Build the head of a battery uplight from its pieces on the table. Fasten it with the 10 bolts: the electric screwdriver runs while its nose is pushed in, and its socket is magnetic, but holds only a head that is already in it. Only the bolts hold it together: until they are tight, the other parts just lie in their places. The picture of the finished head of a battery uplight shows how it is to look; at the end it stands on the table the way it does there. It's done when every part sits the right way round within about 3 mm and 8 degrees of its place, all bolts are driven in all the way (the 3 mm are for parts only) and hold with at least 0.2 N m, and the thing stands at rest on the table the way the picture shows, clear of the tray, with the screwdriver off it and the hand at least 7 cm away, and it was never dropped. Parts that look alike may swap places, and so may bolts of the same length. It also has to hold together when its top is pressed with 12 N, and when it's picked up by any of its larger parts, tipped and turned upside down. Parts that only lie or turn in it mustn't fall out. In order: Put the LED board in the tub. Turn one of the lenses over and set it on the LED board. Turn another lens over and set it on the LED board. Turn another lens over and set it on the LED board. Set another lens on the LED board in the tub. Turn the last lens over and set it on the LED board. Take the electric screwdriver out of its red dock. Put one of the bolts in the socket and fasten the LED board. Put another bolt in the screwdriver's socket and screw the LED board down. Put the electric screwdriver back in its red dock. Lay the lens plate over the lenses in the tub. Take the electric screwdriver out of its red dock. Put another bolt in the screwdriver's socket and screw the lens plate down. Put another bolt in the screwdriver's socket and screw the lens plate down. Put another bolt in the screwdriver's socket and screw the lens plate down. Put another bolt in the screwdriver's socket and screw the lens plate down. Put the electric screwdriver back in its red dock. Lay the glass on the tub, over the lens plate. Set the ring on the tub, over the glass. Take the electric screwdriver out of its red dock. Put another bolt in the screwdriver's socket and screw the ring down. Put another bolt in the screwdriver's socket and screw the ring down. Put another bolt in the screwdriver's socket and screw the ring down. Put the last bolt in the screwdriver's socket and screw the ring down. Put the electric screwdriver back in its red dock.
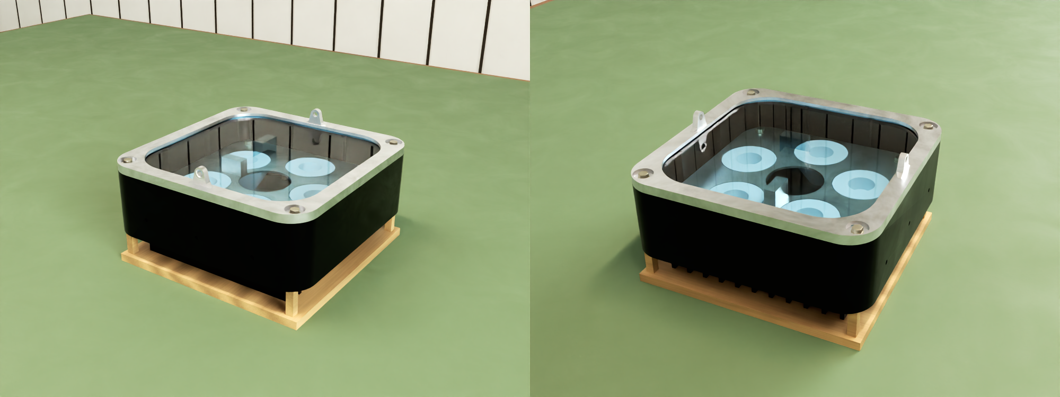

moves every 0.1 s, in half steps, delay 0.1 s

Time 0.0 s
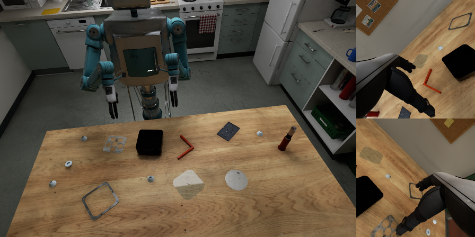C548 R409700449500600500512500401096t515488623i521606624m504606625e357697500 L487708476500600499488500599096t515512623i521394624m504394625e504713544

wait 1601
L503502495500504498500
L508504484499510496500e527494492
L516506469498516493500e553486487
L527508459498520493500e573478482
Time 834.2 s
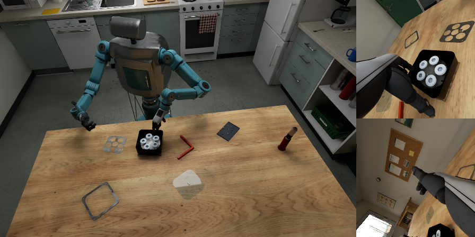C548 R377716448594465497499506400000t565596580i523580605m505584611e336741545 L463751457500600500553500585072t515512623i515395624m507456574e534725515

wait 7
L498500500t500498501i500502501
R494504507500500506500 L487504501500498500500
R484508513500500516500 L471508501500496500500t500489503i500511503m500500498
R468514527498498531500 L447514499500492500500t501477504i501522504m500500497
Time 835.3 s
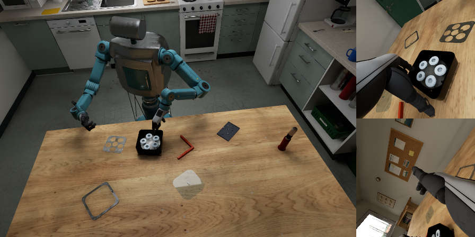C548 R377717449594467497499506400000t565596580i523580605m505584611e335741545 L462751457500600500553500585070t515511623i515397625m507456574e533725515

R454520542499498545500 L427520496500488500500t501472504i501526503m500500497
R444526550498498555500 L414524498500486500500t501474501i501522500m500500497
R443526552497496559500 L407522501498486500500t500483500i500512499m500500497
R445526554499496560500 L407522501498486500500t499504497i499490497m500500503
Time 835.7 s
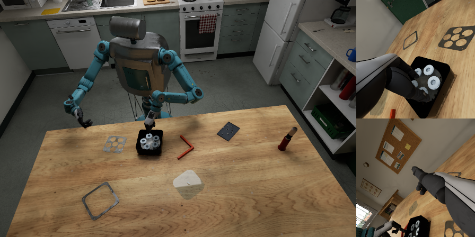C548 R368722457600497498498505400000t565596580i523580605m505584611e321736553 L447755457499600500546500589026t516483628i516429629m507456571e519734509

R445526554499498560500 L407524499500486500500t499506497i498486498
R445526554497498559500 L409524499500486500500t499510497i499485497
R449526555499498560500 L411522500498486500500t500491498i500507498
R449526555499498560500e451446547 L409524499498486500500t500495500i500507499
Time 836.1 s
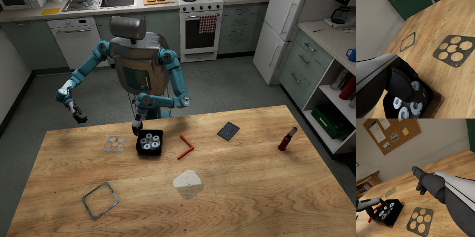C548 R356730469591541499498503400000t565596580i523580605m505584611e306727563 L427760457500600500536500593031t515484625i515421627m507456574e499740503

R449528555499498560500 L405524500500486502500t500497500i500502499
R447530554500498558500 L405524500500486502500t500499500i500501500
R449532555500498558500 L407524501498486500500t500498500i500503500
R451534554499498560500 L409524501498486500500i500503500
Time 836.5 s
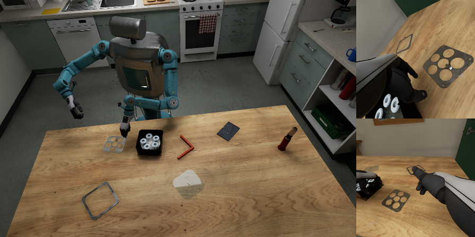C548 R343737481565576500497502400000t565596580i523580605m505584611e297716574 L407765457500600500526500597023t515479625i515426625m507456574e479742502

R452536552499500560500 L413522500500488502500t501487497i502513497m500500498
R454536552502500558500 L434518500500490502500t502478494i503521494m500500497e439486503
R458534551501500554500 L457512497m500500497
R467526541499500543500 L480508499500498500500t499509502i498492502m500500502
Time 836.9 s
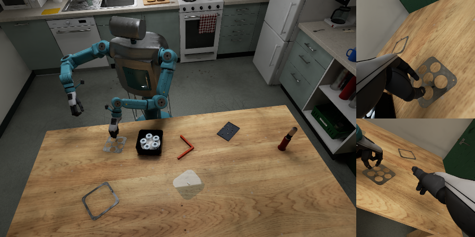C548 R331746493525597500497501400000t565596580i523580605m505584611e293709583 L389770457500600500517500599004t516467622i517440623m507456572e461740504

R477516527501500529500 Li497485505
R489510512500500515500 Li498487504
R497504503
hold
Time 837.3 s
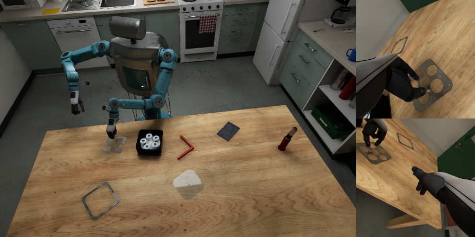C548 R325750499502600500496500400000t565596580i523580605m505584611e292707588 L386771457500600500516500599014t515474624i515433625m507456574e458739504

hold
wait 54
L500502500
L502506499
L503514497
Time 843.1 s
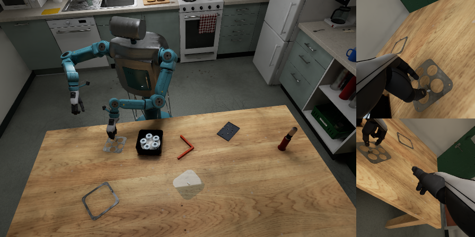C548 R325750499502600500496500400000t565596580i523580605m505584611e292707588 L386771457500600500516500599017t515476624i515432626m507456574e458739504

L503524495
L503528497500498500500
L503530497
L502528499
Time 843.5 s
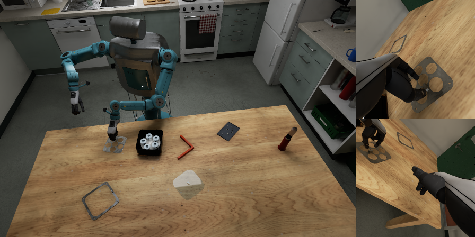C548 R325750499502600500496500400000t565596580i523580605m505584611e292707588 L387775456500600500515500599017t515476624i515432626m507456574e459741505

L502524500
L502518500
L500512500
L500508500
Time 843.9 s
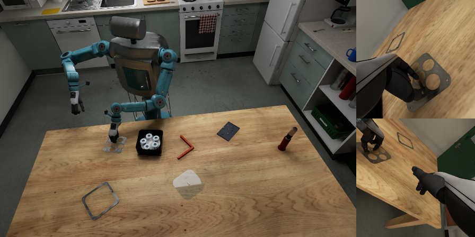C548 R325750499502600500496500400000t565596580i523580605m505584611e292707588 L387781456500600500515500599017t515476624i515432626m507456574e460742506

hold
hold
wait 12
L498502501
L495502503t500497500i500504500
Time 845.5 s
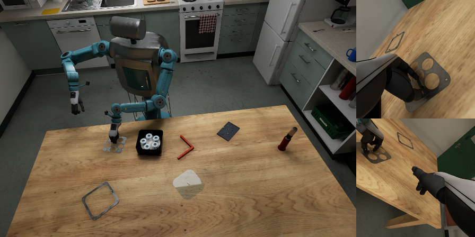C548 R325750499502600500496500400000t565596580i523580605m505584611e292707588 L387782456500600500515500599017t515476624i515432626m507456574e460742506

L495502503t500495500i500505500
hold
Lt501498500i500503499
Lt502494499i501507498m500500498
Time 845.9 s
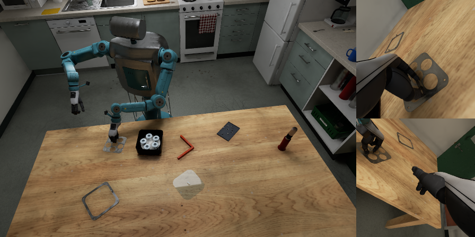C548 R325750499502600500496500400000t565596580i523580605m505584611e292707588 L386782456500600500515500599012t514473624i515436626m507456574e459742507

Lt502490498i501510497m500500497
L500504500t502489497i501510497m500500497
Lm500500497
Lt501494499i501505499m500500497
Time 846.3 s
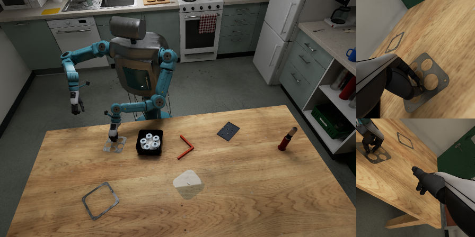C548 R325750499502600500496500400000t565596580i523580605m505584611e292707588 L386782456500600500515500599001t516466623i516443623m507456571e459742507

Lm500500497
Li501506498m500500497
L500504500t500494499i501507498m500500497
Li501508498m500500497
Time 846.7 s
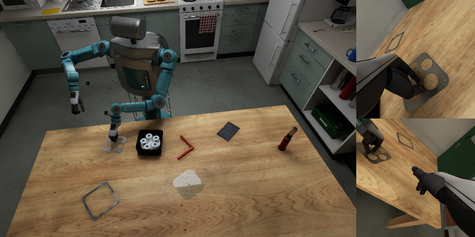C548 R325750499502600500496500400000t565596580i523580605m505584611e292707588 L386782456500600500515500599001t516465623i516443624m507456567e459742507

Lm500500497
Lt501493498m500500497
Lt501492498i502509497m500499498
hold
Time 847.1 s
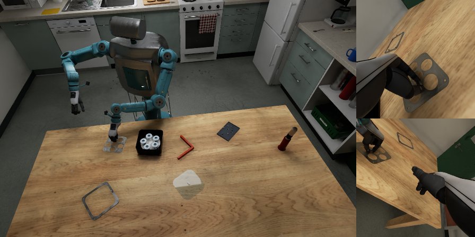C548 R325750499502600500496500400000t565596580i523580605m505584611e292707588 L386782456500600500515500599001t515465623i516443624m507456563e459742507

Le478530546
Li501509497
hold
hold
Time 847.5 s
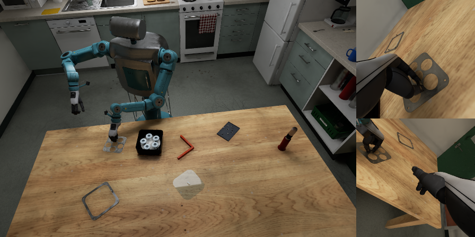C548 R325750499502600500496500400000t565596580i523580605m505584611e292707588 L386782456500600500515500599001t515465624i516443625m507455563e456746512

hold
R498500500
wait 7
L502504500
L502502500e508496494
L502496500t501493498
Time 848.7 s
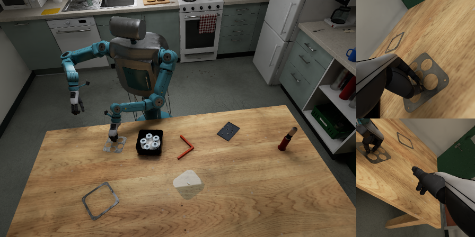C548 R325750499502600500496500400000t565596580i523580605m505584611e292707588 L386782456500600500515500599001t515465624i516443625m507455563e456746512

L500486500e508490485
L498466500t501491498i501510497e509480471
L498448500e508476467
L500434500t501491497
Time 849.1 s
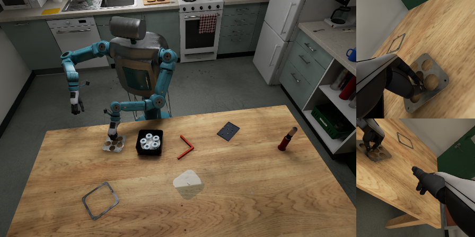C548 R325750499502600500496500400000t565596580i523580605m505584611e292707588 L386777456500600500515500599001t515465624i516444625m507455563e457743508

L500424500
L500422500e497466470
L500430500e501460465
L500448498500500500500
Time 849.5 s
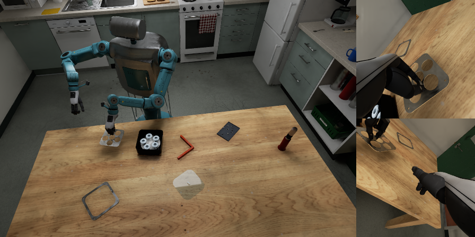C548 R325750499502600500496500400000t565596580i523580605m505584611e292707588 L386761457500600499515501599001t515465624i516444625m507455563e457738503

L500464500
L498482500
hold
L500500500
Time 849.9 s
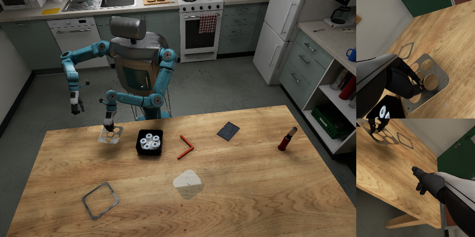C548 R325750499502600500496500400000t565596580i523580605m505584611e292707588 L386754456500600500515500599001t515465624i516444625m507455563e456733499

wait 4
Li502510496
hold
hold
hold
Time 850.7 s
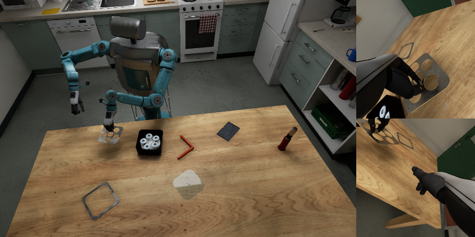C548 R325750499502600500496500400000t565596580i523580605m505584611e292707588 L386754457500600500515500599001t515466624i517444625m507455563e456733499

Li501509497
hold
hold
hold
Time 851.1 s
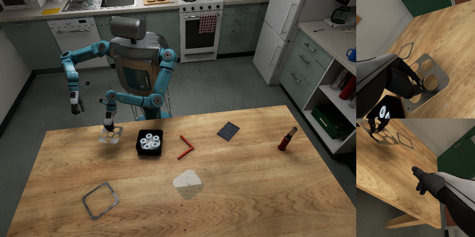C548 R325750499502600500496500400000t565596580i523580605m505584611e292707588 L386754457500600500515500599001t515465624i516444625m507455563e456733499

hold
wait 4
Li502510496
hold
hold
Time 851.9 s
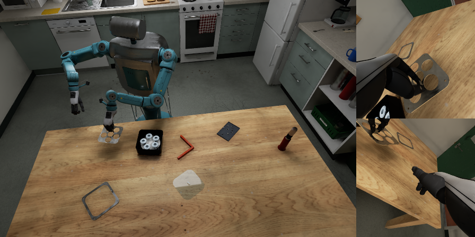C548 R325750499502600500496500400000t565596580i523580605m505584611e292707588 L386754457500600500515500599001t515465624i516444625m507455563e456733499

hold
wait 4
Lt501491498
L504500499500502500500
L516500496500510500500
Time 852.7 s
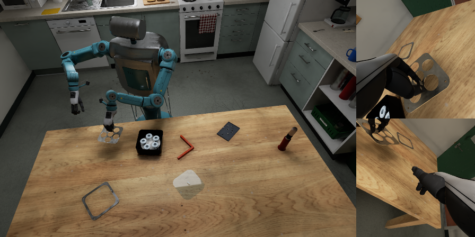C548 R325750499502600500496500400000t565596580i523580605m505584611e292707588 L386754457500600500515500599001t515466624i517445625m507455563e456733499

L531500493500520500500
L552500491500532500500i501509497e577506483
L569502487498542501500
L578502485500546502500
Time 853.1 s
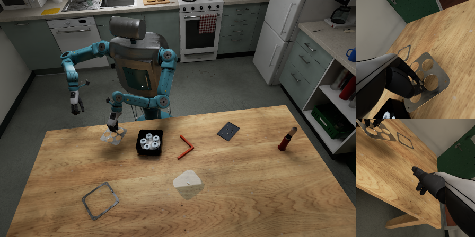C548 R325750499502600500496500400000t565596580i523580605m505584611e292707588 L395755455500600499533501594001t515466624i516444625m507455563e466735497

L580502487500548500500t502491497
L578500487500550500500
L578500487500548500500
L578500487500548502500t501491497
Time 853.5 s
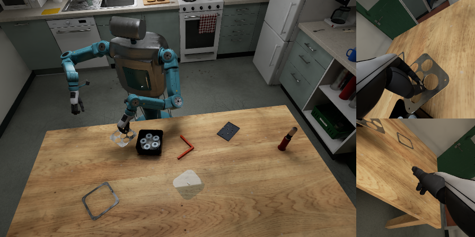C548 R325750499502600500496500400000t565596580i523580605m505584611e292707588 L412755452499600498565502576001t516466624i516444625m507455563e488735496

L578502487500548502500
L578500487500548500500
L577502489502548500500
L578502487502548500500
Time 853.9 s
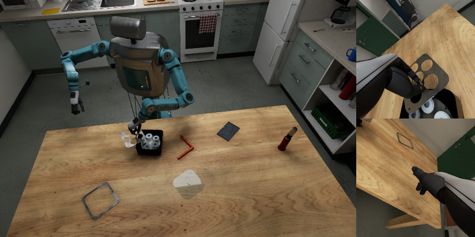C548 R325750499502600500496500400000t565596580i523580605m505584611e292707588 L429755449498600498588503548001t516465624i516444625m507455563e506731498

L580502485500550502500i502510496
L578498487500550502500t500492498
L571500489500546500500
L558506490500538500500
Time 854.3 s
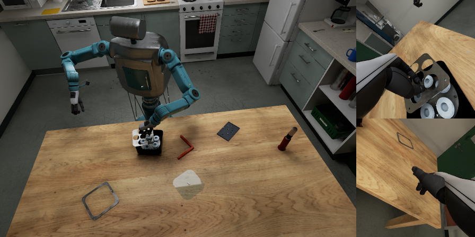C548 R325750499502600500496500400000t565596580i523580605m505584611e292707588 L446755446496600499599504514001t516466624i517445625m507455563e515726499

L543510493500528500500t501490497i501509497
L524512496500516500500
L509510498
hold
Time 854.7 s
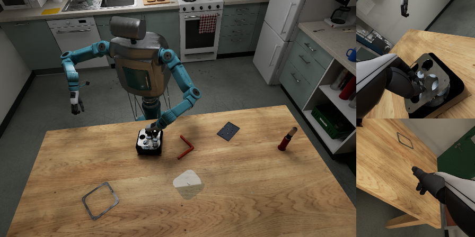C548 R325750499502600500496500400000t565596580i523580605m505584611e292707588 L454758445496600500600504496001t515466624i516445625m507455563e516724499

L500502500
hold
hold
hold
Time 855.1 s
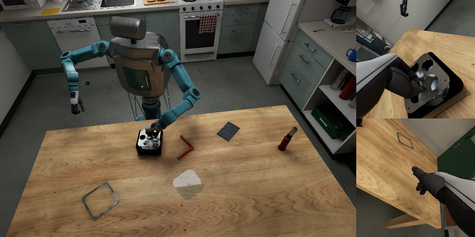C548 R325750499502600500496500400000t565596580i523580605m505584611e292707588 L454758445496600500600504496001t515466624i516444625m507455563e516724499

hold
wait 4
Lt501491497
hold
hold
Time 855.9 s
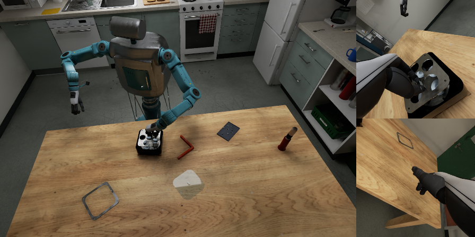C548 R325750499502600500496500400000t565596580i523580605m505584611e292707588 L454758445496600500600504496001t515466624i516444625m507455563e516724499

hold
Li502510496
hold
hold
hold
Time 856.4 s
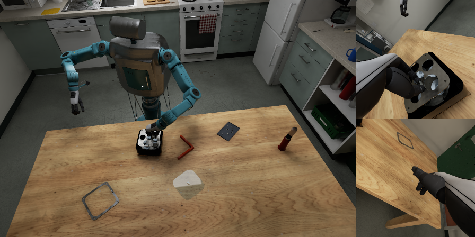C548 R325750499502600500496500400000t565596580i523580605m505584611e292707588 L454758445496600500600504496001t515466624i517445625m507455563e516724499

hold
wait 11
Lt502491498
hold
hold
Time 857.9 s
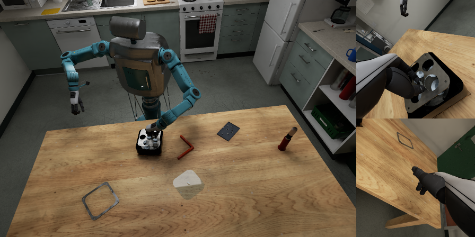C548 R325750499502600500496500400000t565596580i523580605m505584611e292707588 L454758445496600500600504496002t516466624i517445625m507455563e516724499

Lt501490497i501509497
hold
hold
hold
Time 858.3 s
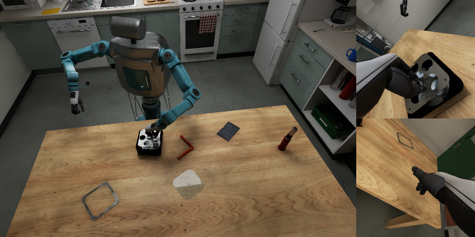C548 R325750499502600500496500400000t565596580i523580605m505584611e292707588 L454758445496600500600504496001t516466624i516444625m507455563e516724499

hold
hold
Li502510496
L500502500
L500504500500500502500
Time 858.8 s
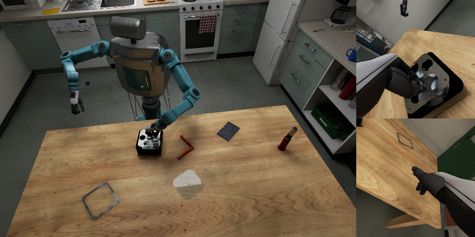C548 R325750499502600500496500400000t565596580i523580605m505584611e292707588 L454758445496600500600504496001t516466624i516445625m507455563e516724499

L500510502
L501516502498500501500
L501522502
L502526500498500501500
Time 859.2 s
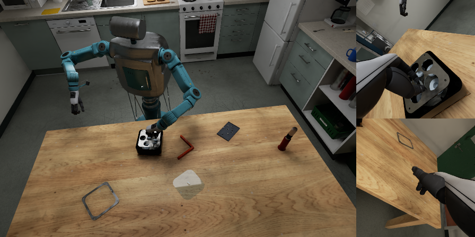C548 R325750499502600500496500400000t565596580i523580605m505584611e292707588 L454761445495600499600505496001t516466624i517445625m507455563e517725500

L500524500
L498520500
L498514500
L500508500
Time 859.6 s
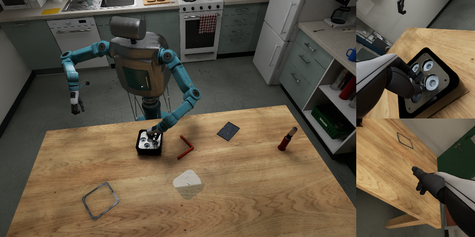C548 R325750499502600500496500400000t565596580i523580605m505584611e292707588 L454766445495600498600505496001t516466624i517445625m507455563e517727501

L500504500
hold
hold
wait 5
Lt500491497
